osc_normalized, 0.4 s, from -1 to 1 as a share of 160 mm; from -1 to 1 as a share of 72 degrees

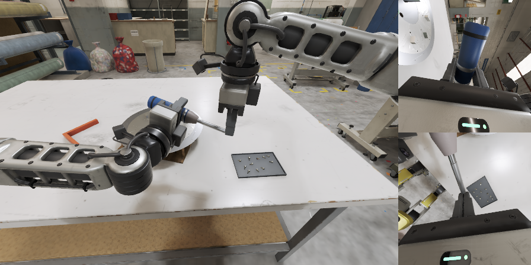R 422 -102 171, 0 0 -100, 93 -38 0, 1. L 489 14 193, 93 -37 -1, -9 -23 97, 34. Base. Head -4 38. Camera 126 -6 397, 78 -6 -62, -7 -100 0

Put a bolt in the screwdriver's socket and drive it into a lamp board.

[-0.008, -0.025, -0.005, 0.000, 0.000, 0.000, 0.99, 0.000, 0.000, 0.000, 0.000, 0.000, 0.000, 1.00, 0.000, 0.000, 0.000, 0.000, 0.000]
